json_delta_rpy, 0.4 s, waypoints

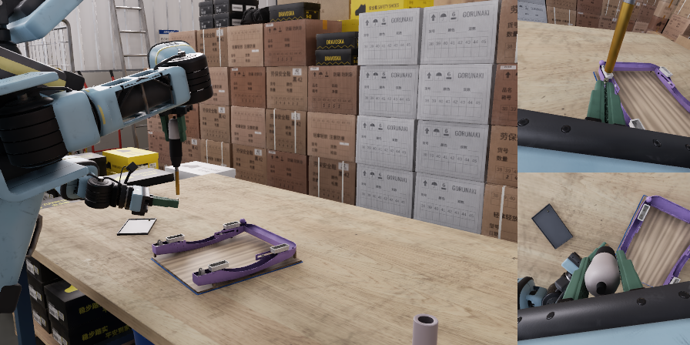R 544 72 316, 18 10 -98, 45 -89 0, 35. L 529 76 124, 84 -49 -23, -50 -86 0, 2. Base. Camera -234 -1089 514, 67 71 -22, 72 -69 -2

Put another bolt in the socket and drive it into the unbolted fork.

{"right": {"position": {"x": 0.2, "y": 0.1, "z": -6.4}, "grip": 0.00}, "left": {"position": {"x": -0.2, "y": 0.0, "z": 0.1}, "grip": 0.00}, "base": {"forward": -0.1, "left": 0.0, "turn_left": 0.0}}
